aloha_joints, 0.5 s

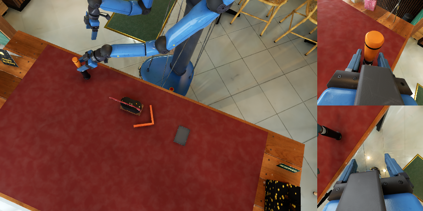R joints 13 4 117 0 -100 -1, 506 -312 178, 36 -8 -93, -20 -98 0, 84. L joints -33 29 61 -5 -31 6, 685 -163 152, 74 -42 -53, -50 -87 0, 50. Torso joints 707. Base. Camera 715 544 1154, -24 -20 -95, -78 62 7
[-0.574, 0.504, 1.057, -0.089, -0.547, 0.102, 0.53, 0.227, 0.075, 2.044, 0.008, -1.737, -0.021, 0.89, 0.707, 0.000, 0.000, 0.000]

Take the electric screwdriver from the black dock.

[-0.575, 0.511, 1.041, -0.091, -0.541, 0.105, 0.11, 0.227, 0.075, 2.044, 0.009, -1.737, -0.021, 0.89, 0.707, 0.000, 0.000, 0.000]
